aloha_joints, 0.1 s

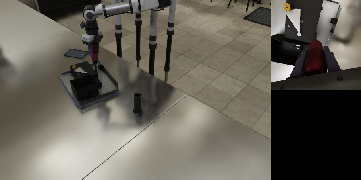R joints -76 101 92 126 82 80 39, 623 83 193, 2 -2 -100, -100 -4 -2, 35. Torso joints 676. Base. Camera 1401 910 856, -63 -44 -64, -58 82 0
[-1.328, 1.764, 1.613, 2.201, 1.437, 1.399, 0.675, 0.32, 0.676, 0.000, 0.000, 0.000]

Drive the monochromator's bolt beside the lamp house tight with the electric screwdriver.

[-1.327, 1.760, 1.621, 2.202, 1.446, 1.394, 0.673, 0.23, 0.676, 0.000, 0.000, 0.000]
